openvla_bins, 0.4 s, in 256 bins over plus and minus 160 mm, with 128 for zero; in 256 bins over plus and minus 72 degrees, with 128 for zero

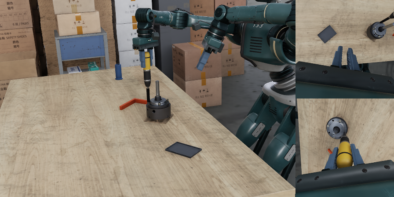R -5 -150 1670, 5 95 32, -72 26 -65, 31. L 199 -122 1453, -38 87 31, 2 -33 95, 14. Base. Camera 660, -6 -94 -32

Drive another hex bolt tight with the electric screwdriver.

128 130 129 128 128 128 35 128 128 128 128 128 128 32 128 128 128
